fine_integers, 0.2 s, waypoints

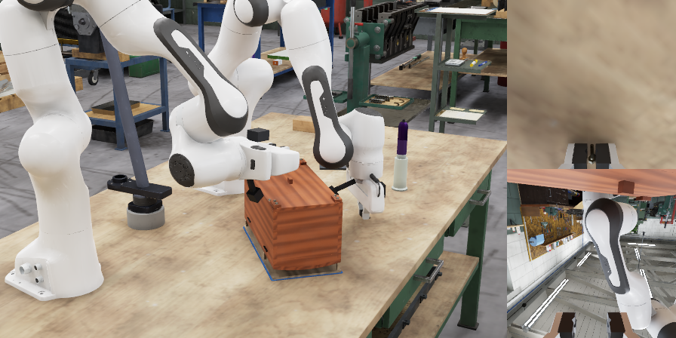R 425 -65 285, 25 96 -7, -97 25 -1, 25. L 506 297 18, 0 0 -100, -64 77 0, 7. Camera 1131 -1455 757, -46 83 -32, 88 48 -1
42529,-6521,28481,-10647,13733,9849,2468,50599,29700,1847,10746,-29506,-7,651

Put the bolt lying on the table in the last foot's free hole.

42526,-6532,28485,-10645,13730,9851,2468,50548,29748,1568,10754,-29498,-8,826
